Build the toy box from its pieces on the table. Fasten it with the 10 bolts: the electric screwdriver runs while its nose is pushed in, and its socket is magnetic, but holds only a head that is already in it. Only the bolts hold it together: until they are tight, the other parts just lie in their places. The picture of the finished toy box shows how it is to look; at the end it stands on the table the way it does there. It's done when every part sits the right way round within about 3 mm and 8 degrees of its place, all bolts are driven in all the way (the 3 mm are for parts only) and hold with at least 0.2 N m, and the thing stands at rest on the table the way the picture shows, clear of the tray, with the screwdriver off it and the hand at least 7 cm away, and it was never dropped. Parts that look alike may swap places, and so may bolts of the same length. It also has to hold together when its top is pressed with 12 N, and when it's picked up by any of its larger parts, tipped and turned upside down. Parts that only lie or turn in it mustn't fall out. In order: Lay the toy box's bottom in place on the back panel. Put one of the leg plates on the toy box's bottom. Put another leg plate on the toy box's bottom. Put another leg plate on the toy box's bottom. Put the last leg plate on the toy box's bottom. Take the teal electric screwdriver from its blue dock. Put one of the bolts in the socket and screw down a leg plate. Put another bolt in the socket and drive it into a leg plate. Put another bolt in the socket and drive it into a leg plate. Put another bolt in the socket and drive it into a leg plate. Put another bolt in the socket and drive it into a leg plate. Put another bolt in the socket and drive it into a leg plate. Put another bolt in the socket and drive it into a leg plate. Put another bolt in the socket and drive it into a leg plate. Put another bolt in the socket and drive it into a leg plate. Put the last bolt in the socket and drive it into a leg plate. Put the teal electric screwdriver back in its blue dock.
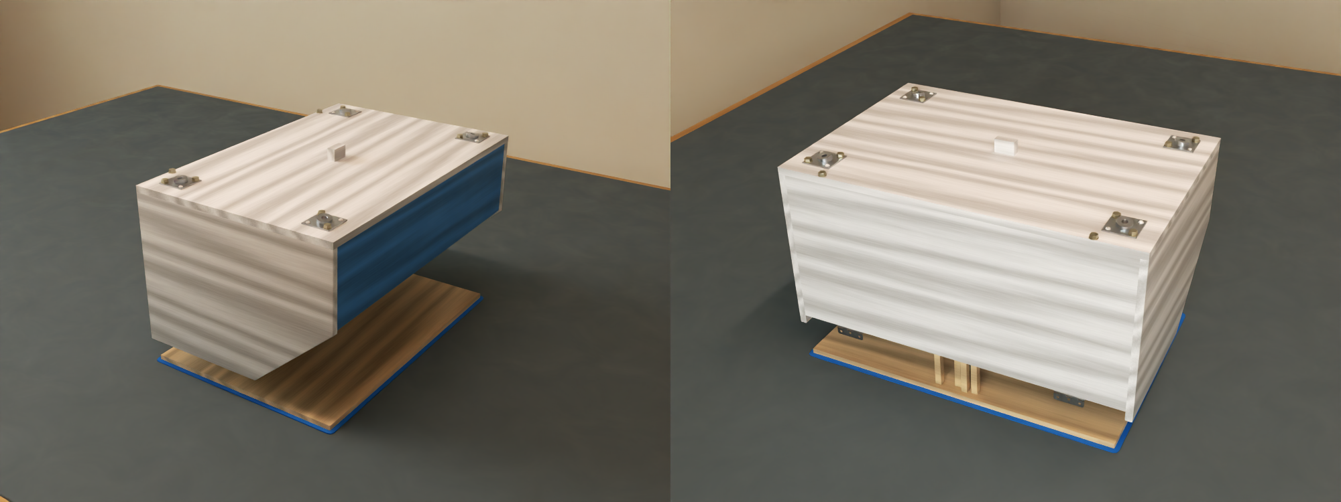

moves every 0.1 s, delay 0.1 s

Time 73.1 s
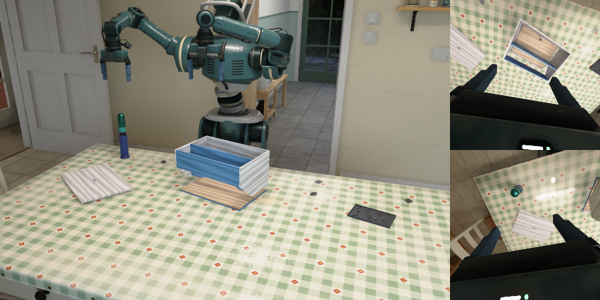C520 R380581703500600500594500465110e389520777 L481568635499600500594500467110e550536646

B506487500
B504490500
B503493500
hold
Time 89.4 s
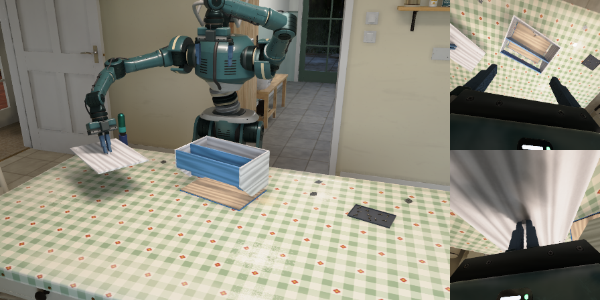C520 R385639640521594472580500560007e375572729 L492553629499600500594501467110e558521653

R534468495500497500500
R536471495500497500500e501487493
R538475495500497499500 Le500498502
R539479495500496499500
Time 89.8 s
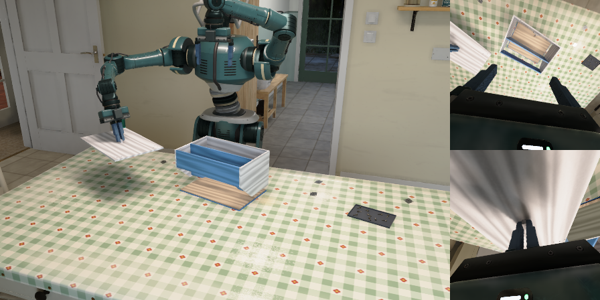C520 R401627638523594473577500564007e375567726 L492553629500600500594500467110e558521653

R540482494500496500500
R541486494500497500500
R542488493500497500500
R544491493500497500500
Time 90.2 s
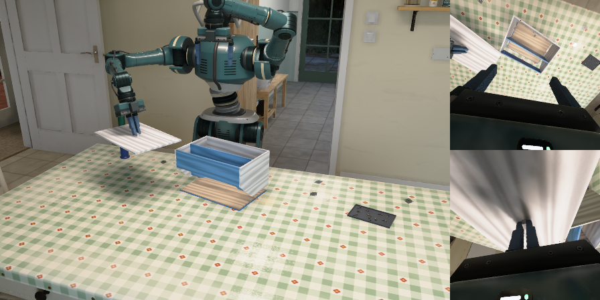C520 R418620635524594474574500568007e379564719 L492553629499600500594501467110e558520653

R546495493499497499500
R546497494499496499500
R546500494500496500500e517497477
R546501492500497500500 Le500500500
